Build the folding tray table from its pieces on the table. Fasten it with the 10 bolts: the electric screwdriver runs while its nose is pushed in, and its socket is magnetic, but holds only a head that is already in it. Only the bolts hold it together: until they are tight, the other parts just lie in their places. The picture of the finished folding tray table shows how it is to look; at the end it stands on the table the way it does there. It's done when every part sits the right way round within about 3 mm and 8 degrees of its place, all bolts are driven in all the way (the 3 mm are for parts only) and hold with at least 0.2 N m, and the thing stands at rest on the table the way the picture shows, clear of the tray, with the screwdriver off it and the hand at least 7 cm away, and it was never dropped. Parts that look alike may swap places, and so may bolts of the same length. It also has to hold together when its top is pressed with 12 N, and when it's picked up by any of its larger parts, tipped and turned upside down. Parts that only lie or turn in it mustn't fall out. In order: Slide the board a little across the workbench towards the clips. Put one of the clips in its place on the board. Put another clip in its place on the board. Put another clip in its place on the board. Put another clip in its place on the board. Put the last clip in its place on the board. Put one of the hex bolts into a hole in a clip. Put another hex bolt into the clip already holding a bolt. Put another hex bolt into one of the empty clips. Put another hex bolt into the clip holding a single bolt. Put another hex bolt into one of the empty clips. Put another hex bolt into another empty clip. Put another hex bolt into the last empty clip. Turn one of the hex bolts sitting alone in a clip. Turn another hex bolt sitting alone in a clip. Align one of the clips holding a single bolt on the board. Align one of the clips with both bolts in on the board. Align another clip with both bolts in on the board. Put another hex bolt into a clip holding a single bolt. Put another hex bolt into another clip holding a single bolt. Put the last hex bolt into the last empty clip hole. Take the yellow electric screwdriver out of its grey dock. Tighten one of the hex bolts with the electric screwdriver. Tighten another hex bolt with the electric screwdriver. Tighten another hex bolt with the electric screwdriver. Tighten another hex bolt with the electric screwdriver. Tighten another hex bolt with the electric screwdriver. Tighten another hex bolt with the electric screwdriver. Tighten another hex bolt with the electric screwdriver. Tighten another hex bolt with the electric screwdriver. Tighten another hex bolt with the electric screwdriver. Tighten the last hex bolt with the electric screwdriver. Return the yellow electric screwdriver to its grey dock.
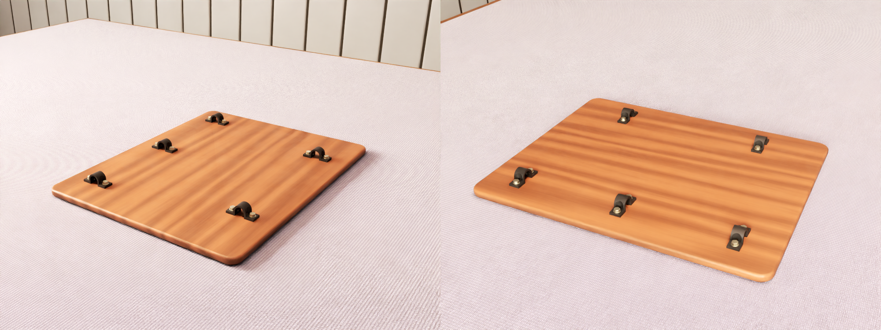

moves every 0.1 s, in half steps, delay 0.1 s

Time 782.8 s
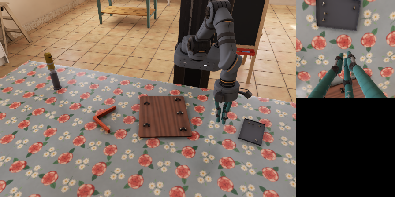C537 R590682446507600497533495406015e579575496

R603506499498506499500
R599502500498506499500
R596500501
R594498500500504500500
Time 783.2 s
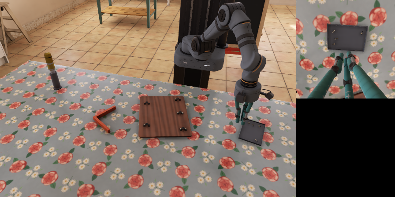C537 R612682446506600496529495404015e593578496

R580498498498504499500
R561500498499504497500
R543502497
R530502497500502500500
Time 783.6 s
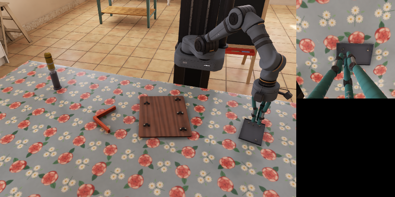C537 R629682446507600496526494404015e602581495

R518500497
hold
hold
hold
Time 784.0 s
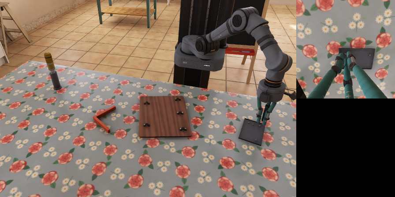C537 R631682445506600496525494403015e603582495

hold
hold
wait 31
R501506498
R502524494
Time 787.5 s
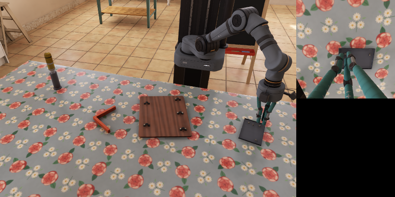C537 R631683445506600496526494403015e603582495

R502538492502502501500
R502534492
R501518496
hold
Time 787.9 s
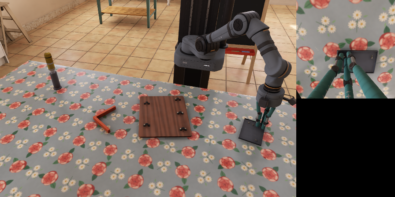C537 R631689444506600497525496403015e605586492

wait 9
R500502500
hold
hold
hold
hold
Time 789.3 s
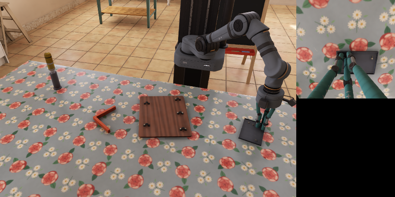C537 R631689444506600496525495403015e605586492

hold
hold
hold
R500500500500500500493
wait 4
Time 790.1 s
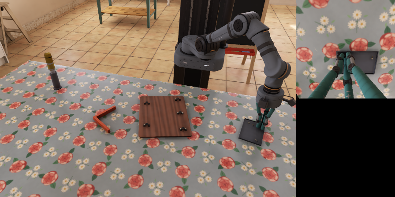C537 R631689444506600496525495403010e605586492

hold
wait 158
R500496500
R497484501
R493472502501494503500
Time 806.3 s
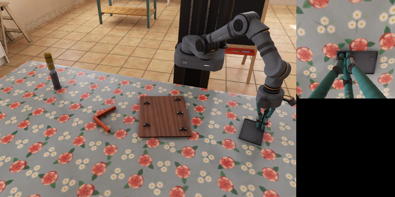C537 R631687444506600496525495403010e604585493

R481462507502478507500
R471462512504462514500
R459476516507448519500
R454490521509440519500
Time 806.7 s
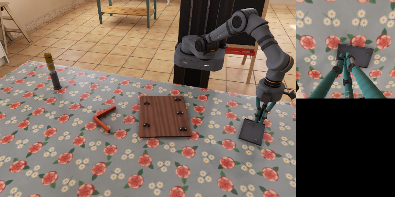C537 R624681447496600500554502416010e603583495

R453498523512436521500
R452500525514434521500
R453502523517434520500
R451500522521434519500
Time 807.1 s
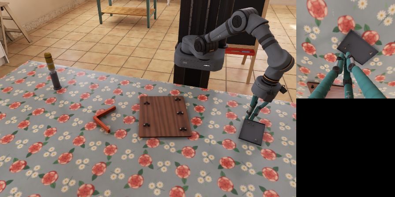C537 R614680452480598505586520452010e603583495

R449498522523436520500
R449498522526436519500
R451500522528438517500
R453502523531438516500
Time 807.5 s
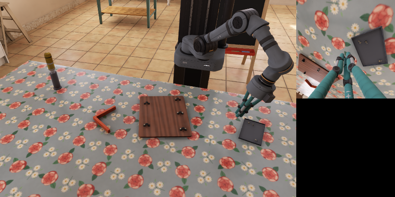C537 R603680456464593510593536501010e604584494

R450502524533440515500
R447500523536440513500
R445500521538442512500
R447502521540444513500
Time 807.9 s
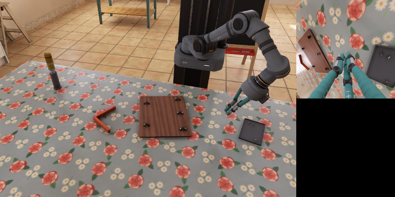C537 R591680461450585515578537551010e604585493

R449502522542444513500
R449500522544446512500
R449500522547448511500
R449500522549452509500
